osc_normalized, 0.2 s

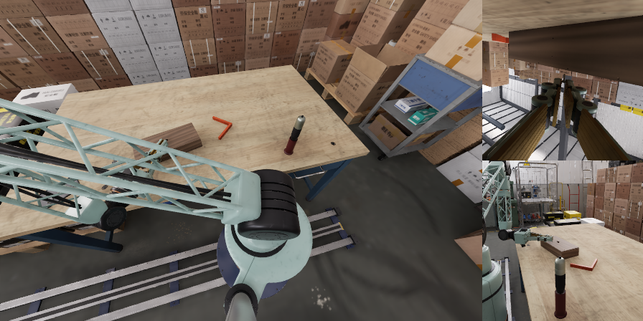R 576 -81 97, 24 -97 -3, 97 24 6, 6. Base. Camera 17 148 668, 29 -49 -82, -86 -51 0

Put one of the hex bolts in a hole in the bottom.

[-0.005, -0.007, -0.042, -0.033, 0.056, 0.023, 1.00, 0.000, 0.000, 0.000]
